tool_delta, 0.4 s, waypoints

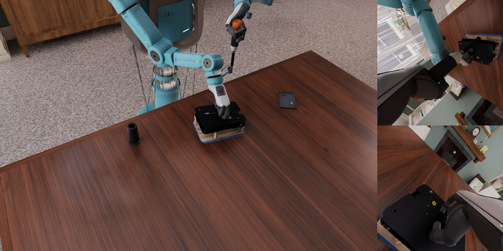R 138 860 900, -3 100 -1, 31 1 -95, 13, tips 17 27 107, 18 65 109, 7 45 63. L 215 576 1028, 40 27 -87, 91 -24 34, 0, tips 37 -65 102, 20 -34 73, 5 -34 72. Base. Camera 1698, 0 72 70, 100 0 0

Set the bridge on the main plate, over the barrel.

R500499496499504500487t501518491i503481489m500499501 L500500500500501500500t497493496i503488482m501491480
